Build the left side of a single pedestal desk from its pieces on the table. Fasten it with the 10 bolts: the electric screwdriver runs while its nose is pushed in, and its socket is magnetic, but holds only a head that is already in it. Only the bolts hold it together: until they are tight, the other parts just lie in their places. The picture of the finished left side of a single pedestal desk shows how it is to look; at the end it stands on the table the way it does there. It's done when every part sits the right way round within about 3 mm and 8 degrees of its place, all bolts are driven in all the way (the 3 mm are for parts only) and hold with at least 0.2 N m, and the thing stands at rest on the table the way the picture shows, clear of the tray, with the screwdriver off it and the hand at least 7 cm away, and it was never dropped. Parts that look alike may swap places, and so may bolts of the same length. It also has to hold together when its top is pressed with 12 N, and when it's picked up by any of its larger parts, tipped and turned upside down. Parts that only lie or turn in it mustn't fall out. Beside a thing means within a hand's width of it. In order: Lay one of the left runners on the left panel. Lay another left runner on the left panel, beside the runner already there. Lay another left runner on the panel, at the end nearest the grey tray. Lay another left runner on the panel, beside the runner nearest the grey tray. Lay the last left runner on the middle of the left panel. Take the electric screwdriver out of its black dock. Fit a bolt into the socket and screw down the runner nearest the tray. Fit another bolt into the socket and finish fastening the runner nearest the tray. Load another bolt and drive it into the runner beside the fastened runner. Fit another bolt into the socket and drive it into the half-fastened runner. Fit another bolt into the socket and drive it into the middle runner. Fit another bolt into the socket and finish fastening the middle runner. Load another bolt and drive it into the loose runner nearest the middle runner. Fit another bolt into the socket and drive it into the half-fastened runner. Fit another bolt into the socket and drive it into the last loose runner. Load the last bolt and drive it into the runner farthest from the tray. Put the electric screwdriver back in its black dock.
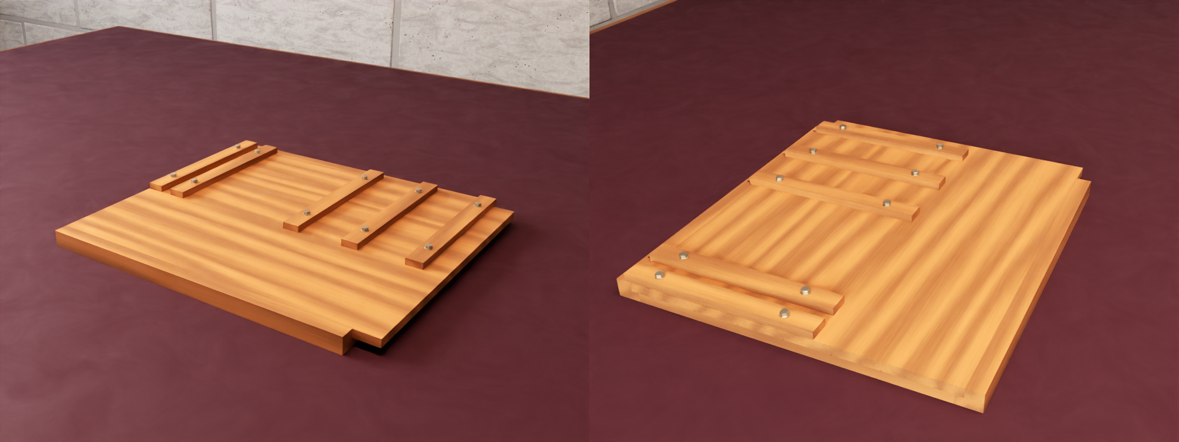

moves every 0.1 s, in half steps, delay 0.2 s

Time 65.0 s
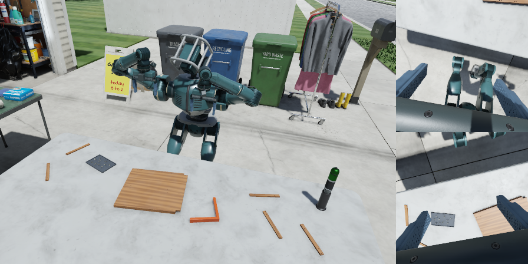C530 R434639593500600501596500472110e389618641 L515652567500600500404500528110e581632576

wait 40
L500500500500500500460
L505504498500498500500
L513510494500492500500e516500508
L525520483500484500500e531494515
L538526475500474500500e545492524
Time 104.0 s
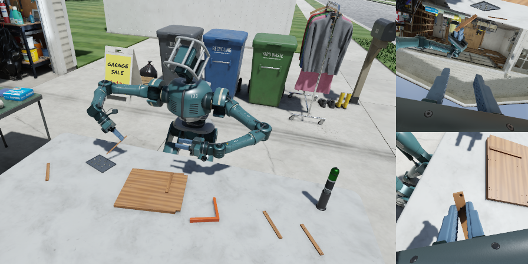C530 R410696561573565481509463407014e361654646 L483680534404500528472500404040e598674559

R598468460510516459500
R599468458512514458500e506500451
R601468458512512458500 Le500494500
R601466458512510458500
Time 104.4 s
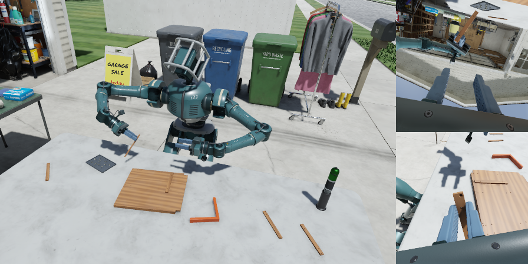C530 R431689553587543477488472405014e362653636 L483680534404500528472499404040e598675559

R595468463514510458500
R590470465514508460500
R585470468512506464500
R576472471511504468500
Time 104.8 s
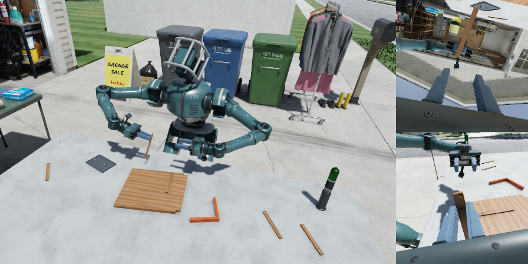C530 R452681545595518474476488404014e365656623 L483680534404500528472500404040e598674559

R562478475509504474500
R543484481506502481500
R525490489504502489500
R510494495
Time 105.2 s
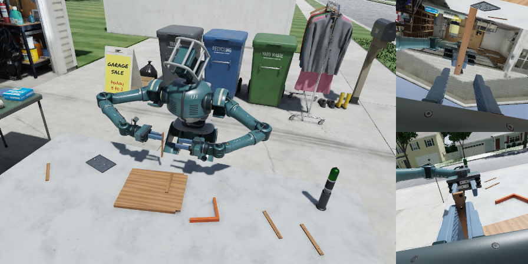C530 R466676540596502473473500404014e368663614 L483680534404500528472500404040e598674559

R503498499
hold
hold
hold
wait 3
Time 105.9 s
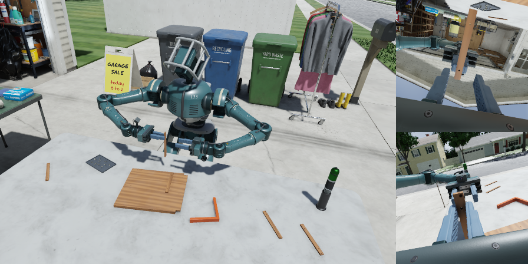C530 R467676539596500473473501404014e369664613 L483680534404500528472500404040e598674559

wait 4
L500500500500500500490
L497500501
L493502502
L484506505
L474508508
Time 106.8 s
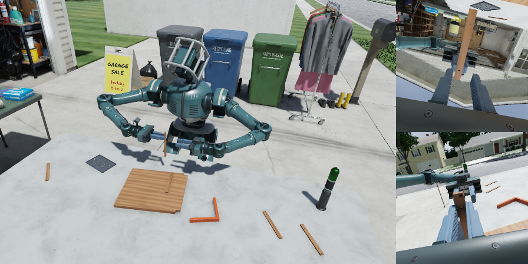C530 R467676539596500473473501404014e369664613 L482680534404500528472499404030e598674558

L464510511
L455512514502500501500
L455512514
L460508512
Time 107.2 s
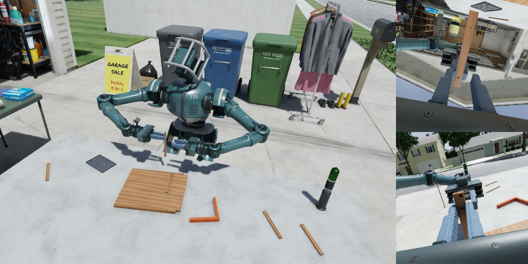C530 R467676539596500473473501404014e369664613 L475683537404500529471500404030e593676555

L469504510
L477502507
L486502504
L491500501
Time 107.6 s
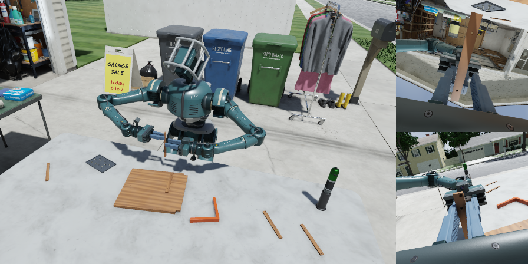C530 R467676539596500473473501404014e369664613 L468684539404499528472500404030e589678553

L496500501
hold
L500500500500500500470
hold
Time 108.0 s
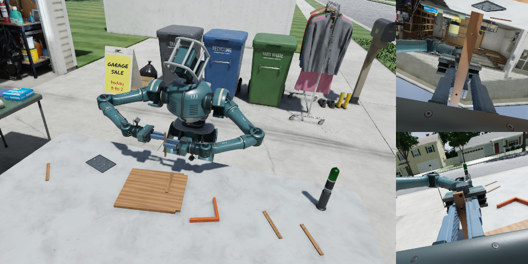C530 R467676539596500473473501404014e369664613 L466684539404499528472500404030e588679552

hold
L501500498500498500500
hold
hold
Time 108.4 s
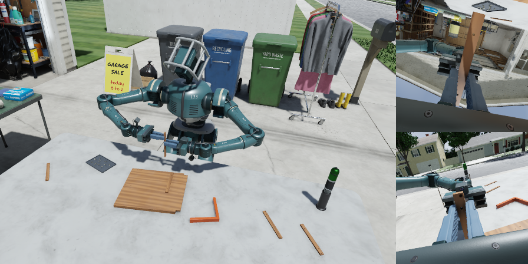C530 R467676539596500472472501404014e369664613 L466684539404499528472500404014e588679552

R502500501501500498500
hold
hold
hold
hold
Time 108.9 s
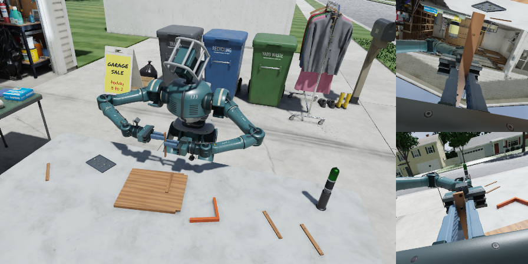C530 R467676539596500472472501404014e369664613 L467684539404500528472500404014e588678552

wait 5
R501500503500500500520
hold
hold
hold
R498500499
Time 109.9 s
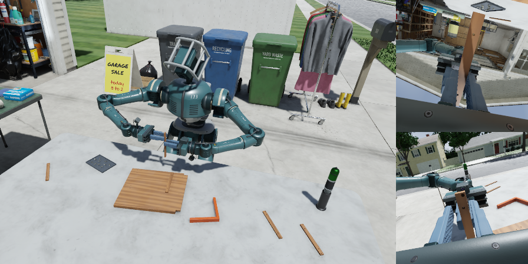C530 R467676539596500472472501404034e369664613 L467684539404499528472500404014e588679552

R494500500 L504500499
R487500502 L509500499
R472500507 L516502495498500499500
R460502512501500503500 L522504491493502496500
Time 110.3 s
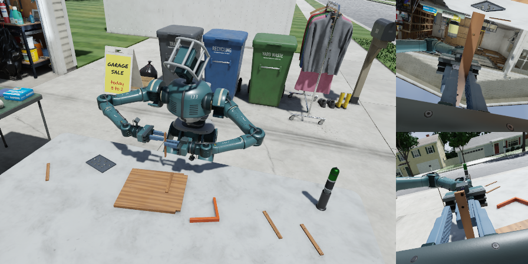C530 R466676539596500472472501404034e368664614 L467684539404499528472500404014e589678553

R446506522502500511500e482470540 L524510487482502490500
R436510531502500524500 L523518482472504482500
R431514540506498538500 L517528482460506474500
R429524547510498552500 L512534479450510468500
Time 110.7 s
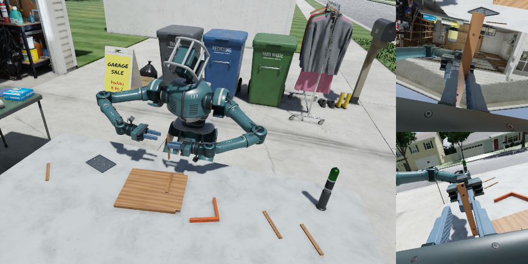C530 R455677544596508472472499404034e365658623 L472686536405510529470491405014e591674553

R429530552512496563500 L508536477443514463500
R430534556514496570500 L506538477441518461500e472432478
R425534559514494577500e507444542 L507540475441524457500
R418534561515494579500 L507542473440530454500e452434475
